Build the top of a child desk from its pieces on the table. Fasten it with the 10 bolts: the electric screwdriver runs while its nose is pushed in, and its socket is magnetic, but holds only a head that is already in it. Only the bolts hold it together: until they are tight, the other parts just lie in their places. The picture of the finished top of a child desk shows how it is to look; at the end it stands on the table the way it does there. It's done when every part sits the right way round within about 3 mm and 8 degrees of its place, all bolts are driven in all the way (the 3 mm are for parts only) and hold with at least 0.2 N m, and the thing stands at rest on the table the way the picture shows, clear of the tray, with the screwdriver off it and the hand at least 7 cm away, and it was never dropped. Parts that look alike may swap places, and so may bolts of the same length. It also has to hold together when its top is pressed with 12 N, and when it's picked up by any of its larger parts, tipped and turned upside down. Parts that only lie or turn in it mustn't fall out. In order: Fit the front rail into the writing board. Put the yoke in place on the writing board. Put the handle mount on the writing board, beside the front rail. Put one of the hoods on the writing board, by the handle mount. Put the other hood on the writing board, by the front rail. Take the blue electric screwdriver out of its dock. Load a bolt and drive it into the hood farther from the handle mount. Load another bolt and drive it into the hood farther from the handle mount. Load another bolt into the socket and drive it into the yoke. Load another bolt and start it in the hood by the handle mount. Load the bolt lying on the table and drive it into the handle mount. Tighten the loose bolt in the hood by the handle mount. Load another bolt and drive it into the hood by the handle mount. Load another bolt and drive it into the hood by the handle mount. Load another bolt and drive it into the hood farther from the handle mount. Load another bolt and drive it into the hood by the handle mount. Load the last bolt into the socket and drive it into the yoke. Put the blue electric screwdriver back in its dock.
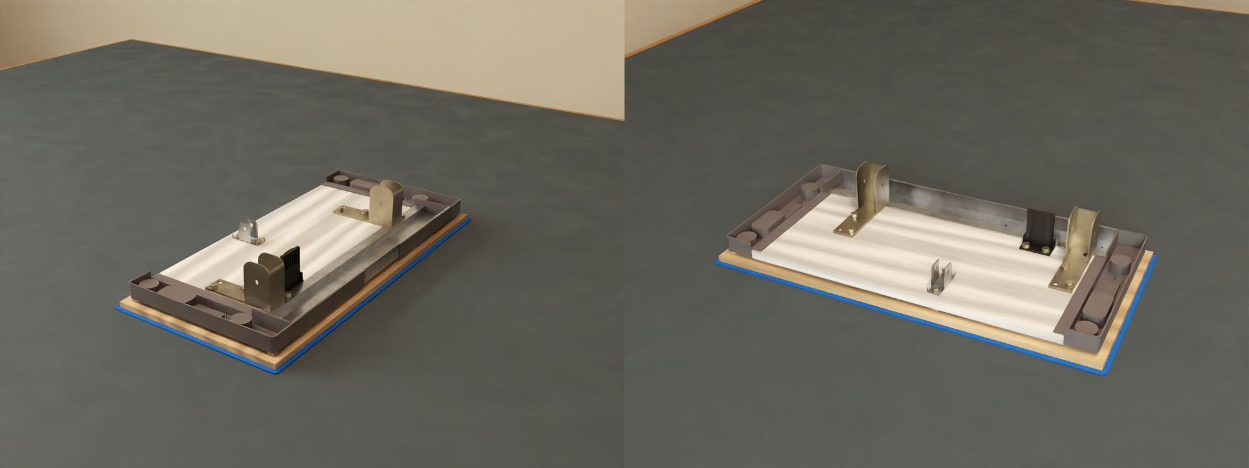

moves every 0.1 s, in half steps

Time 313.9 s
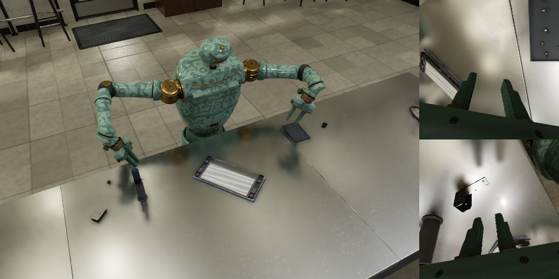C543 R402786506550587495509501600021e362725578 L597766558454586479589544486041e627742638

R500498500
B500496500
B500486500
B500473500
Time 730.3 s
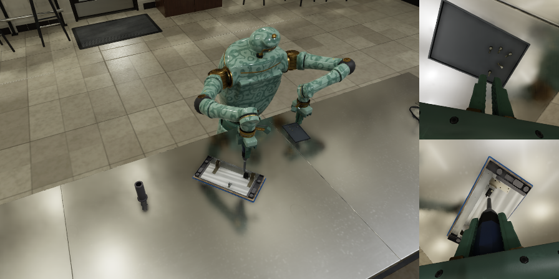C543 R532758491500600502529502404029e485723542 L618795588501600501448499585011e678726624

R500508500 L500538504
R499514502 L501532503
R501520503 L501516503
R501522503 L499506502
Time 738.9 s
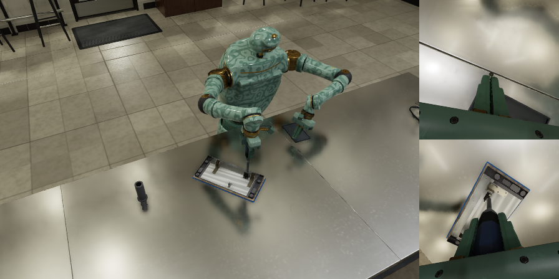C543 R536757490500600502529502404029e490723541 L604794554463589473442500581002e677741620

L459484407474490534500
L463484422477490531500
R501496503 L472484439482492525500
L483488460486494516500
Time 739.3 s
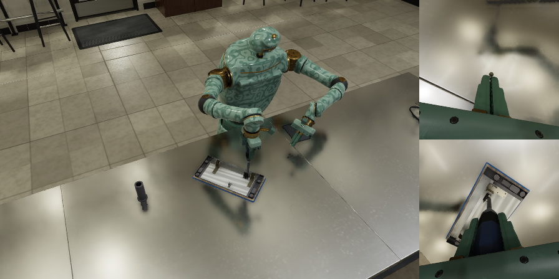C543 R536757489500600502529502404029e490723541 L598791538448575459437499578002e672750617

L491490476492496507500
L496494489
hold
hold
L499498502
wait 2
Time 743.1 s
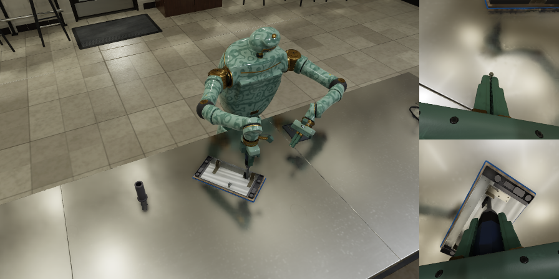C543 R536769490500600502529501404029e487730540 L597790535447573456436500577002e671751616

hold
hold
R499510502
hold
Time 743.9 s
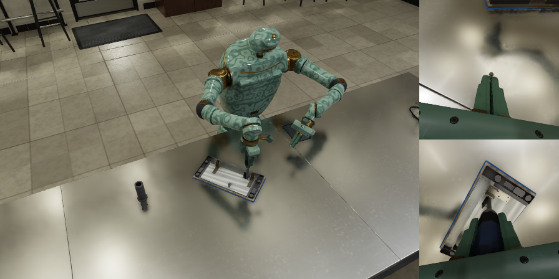C543 R536769490500600501529501404029e487730540 L597790535447573456436500577002e671751616

hold
hold
hold
hold
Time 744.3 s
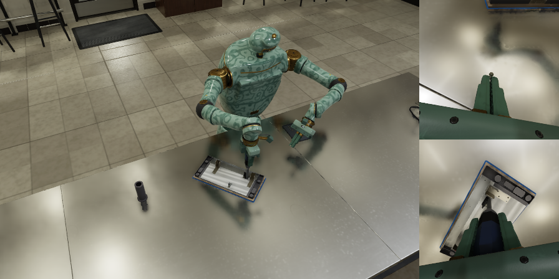C543 R536769490500600501529501404029e487730540 L597790535447573456436500577002e671751616

hold
hold
R500508500
hold
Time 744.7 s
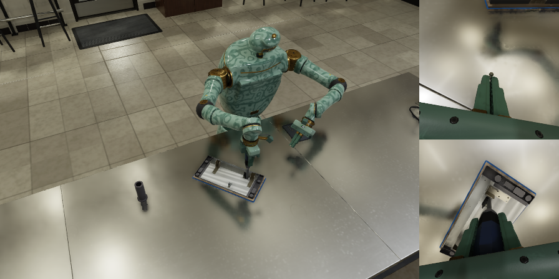C543 R536770490500600502529501404029e487730540 L597790535447573456436500577002e671751616

hold
hold
hold
hold
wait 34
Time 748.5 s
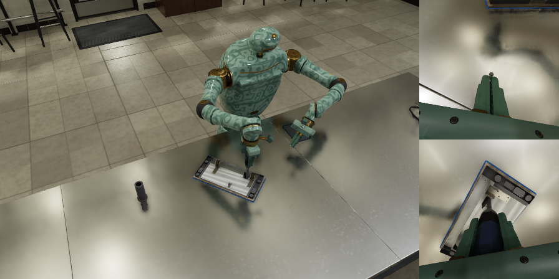C543 R536770490500600502529501404029e487730540 L597790535447573456436500577002e671751616

R500504500
R500500500
R499492502
R499482502
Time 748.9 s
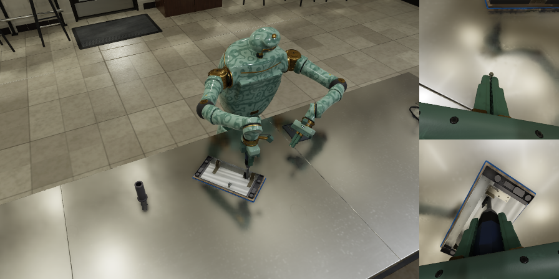C543 R536769490500600502529502404029e487730540 L597790535447573456436500577002e671752616

R500468500
R500450500
R501442503
R500440504
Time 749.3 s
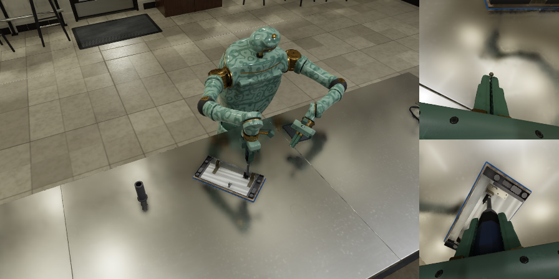C543 R536760489500600502529502404029e489725541 L597790535447573456436500577002e671751616

R507442510502500496500 L499500502
R517450516503500493500
R536468527506500487500
R554486540510500483500
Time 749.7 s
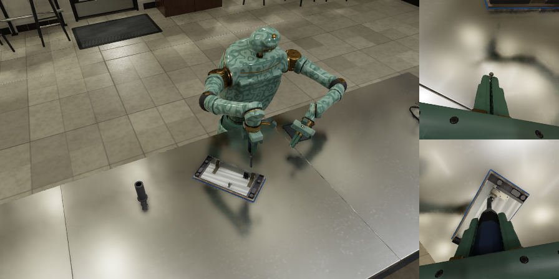C543 R540750493506600504529503404029e491719542 L597790535447573456436500577002e671751616

R570500549514500478500
R579508553516500474500
R584512557519498473500
R584512557520498474500
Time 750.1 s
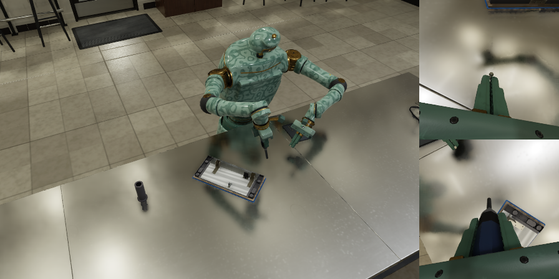C543 R557752504523596516530508405029e492723541 L597790535447573456436500577002e671751616

R583510559522500475500
R579510559521500477500
R569512555520500480500
R561514549519500482500
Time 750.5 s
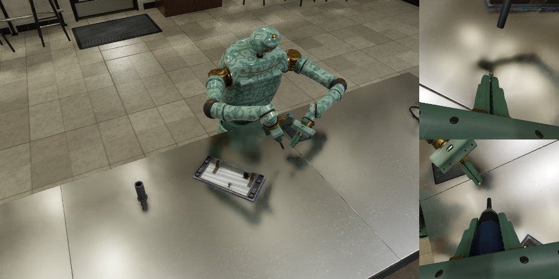C543 R574755516538587530533518407029e496729539 L597790535447573456436500577002e671751616

R546516538513500486500
R532516526508500493500
R517512516
R508510510
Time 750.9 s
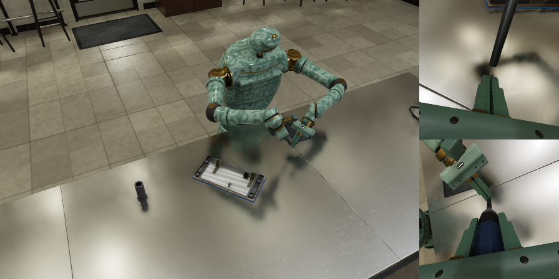C543 R582758522543582536534522409029e498734539 L597790535447573456436500577002e671751616

hold
hold
hold
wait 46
R499500502
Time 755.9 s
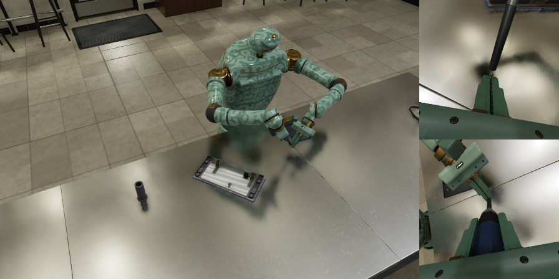C543 R582759523543582536534522409029e498734539 L597790535447573456436499577002e671751616

R498506504
R498510505
R500508504
R502504505502504501500
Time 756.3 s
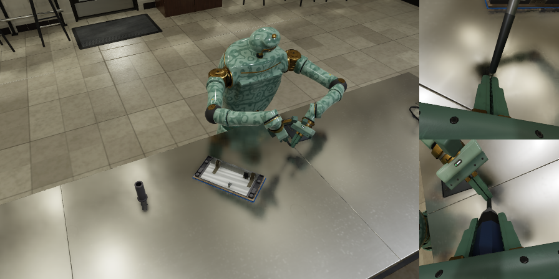C543 R582762523544582536534522409029e498736539 L597790535447573456436499577002e671752616

R502502505506512505500
R501500503516530514500
R500500500531558525500e497474503
R499500502542576534500
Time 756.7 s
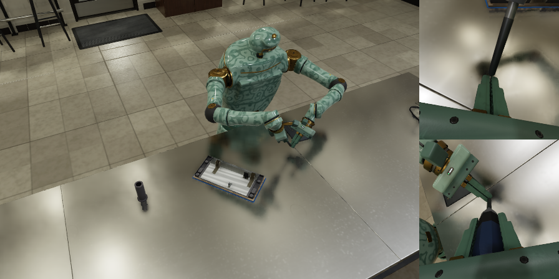C543 R583762523544582536507537407029e497733539 L597791535447573457436499577002e671751616

R500498504545584538500
R501500503543580535500
R501498503534562526500
R501496503517528512500
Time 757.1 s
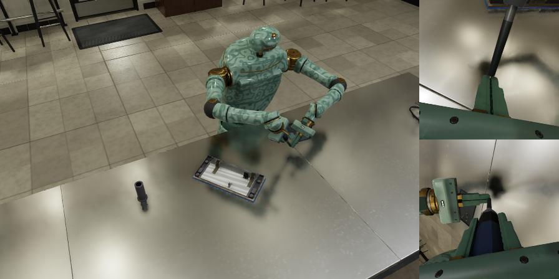C543 R583763523543582536453555431029e496728540 L597790535447573456436499577001e671751616

R500496504486472487500 L499496502
R501498503464430468500
R499500502456416461500
R498500504455418462500e502526496
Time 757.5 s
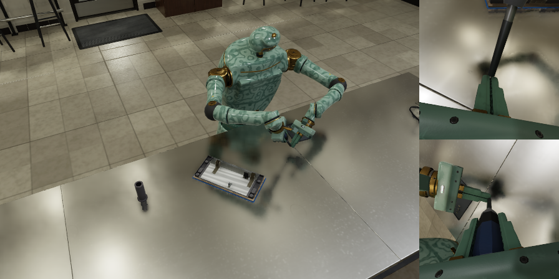C543 R583763523543582537479548415029e497732539 L597790535447573456436500577001e671751616

R500498504462428468500
R501498503473448477500
R501498503491482491500 L500498500499500502500
R499498502504506502500
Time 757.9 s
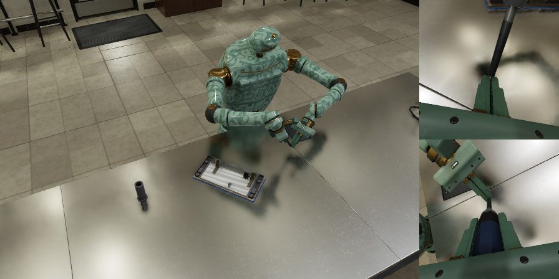C543 R583763524543583536529525408029e498735539 L597790535447573456436500577002e671751616

R499498502505508502500
R499498502504504502500
hold
R501498503
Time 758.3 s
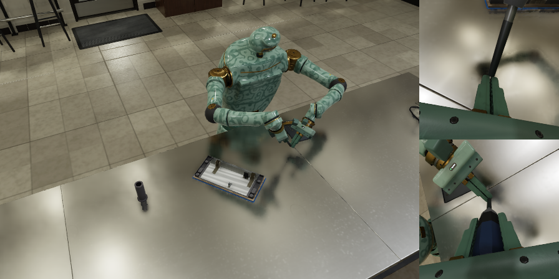C543 R583763524543582536524528407029e497735539 L597790535447573456436499577002e671751616

hold
hold
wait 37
L497498501500500500514
hold
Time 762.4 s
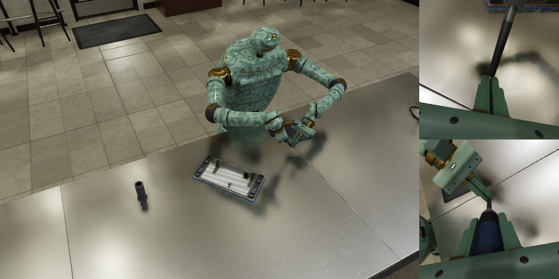C543 R583763524543583536524528407029e498735539 L597790535447573456436499577002e671751616

hold
hold
R497496501 L501498503
R495492498 L505496504
R490486493 L507492508498502499500
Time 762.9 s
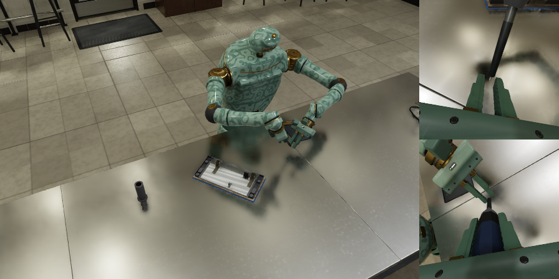C543 R583763523543582537524529407029e498735539 L597790535447573456436499577016e671751616

R483480488497500501500 L509488515499506497500
R475478478492500503500 L512486523499514493500
R462480463486502507500 L513488534497528488500
R449482448482502511500 L512492547493542481503
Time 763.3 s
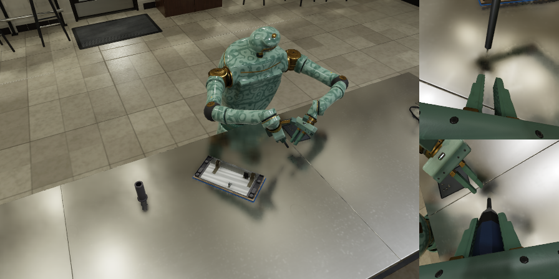C543 R577759518541585532523524406029e496731539 L600788540446575461445504584016e674748619

R441484436480500515500 L510498555492554474500
R436486432479500517500 L510502560493562471492
R433486430478502521500 L511504564493564471500
R431482429478502521500 L512504565492566470500
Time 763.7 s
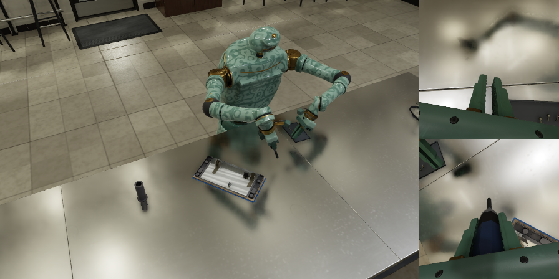C543 R564756503530594518520512403029e495726540 L602788553449584480488516598011e676742620

R431482429481502522500 L514504566492566468500
R432486428482502525500 L515506564492566468500
R433488430484500526500 L516506562492566468500
R437492436489500526500 L517504560492566468503
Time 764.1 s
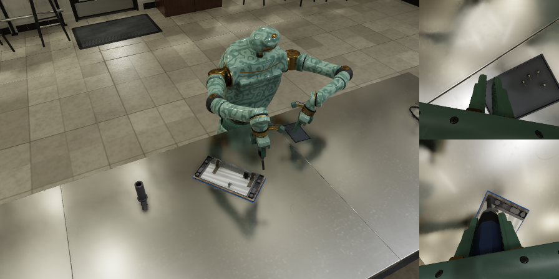C543 R549754487513599505518503402029e500721540 L605789566464593496540520589011e676734620

R441502445490502522500 L518502558492566468500
R456514461493502516500 L518502557492564468496
R473526477495500511500 L518504557492564468500e490450498
R490532489498500505500 L518506552493560471500
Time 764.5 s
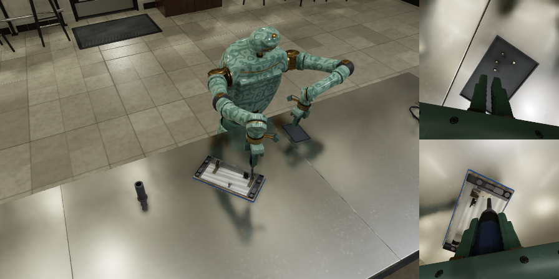C543 R539757478501600501517501401029e507721540 L609790579486599502581510558009e675724620

R497526497 L515506544495548478500
R500514500 L509508533497534483500
R501504503 L505508518498520490500
L501506507498510495500
